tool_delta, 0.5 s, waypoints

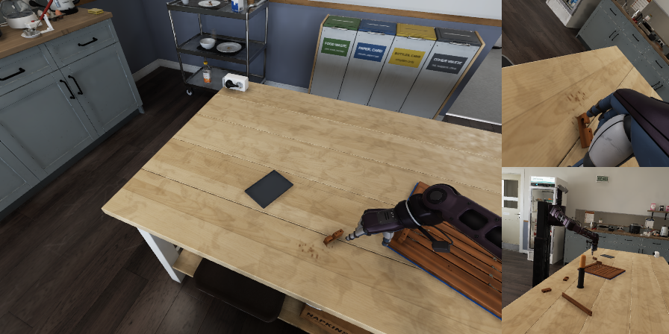R 301 590 290, 0 100 0, -99 0 16, 55, tips 13 -7 104, 12 85 105, 5 36 62, -8 34 55, -18 33 50. Base. Head 16 47. Camera 1432, 0 73 68, 100 0 0

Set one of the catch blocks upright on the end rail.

R500500501t500499500i500500500m500500500r500500499l500500500 B485374676
